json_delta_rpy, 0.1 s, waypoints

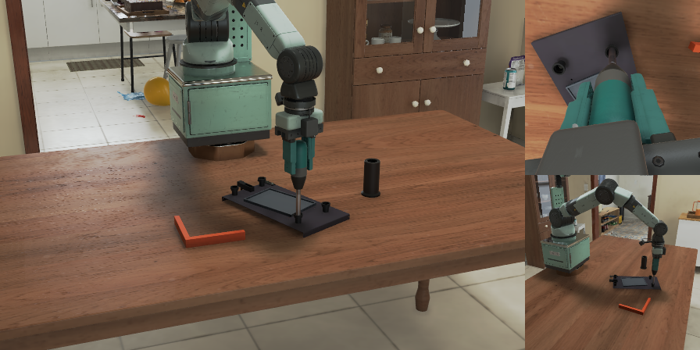R 589 15 149, 0 0 -100, 28 -96 0, 37. Camera 1975 -529 685, -89 30 -35, 32 95 -1

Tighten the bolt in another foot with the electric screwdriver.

{"arm": {"position": {"x": 0.2, "y": -0.6, "z": 0.7}, "grip": 0.00}}
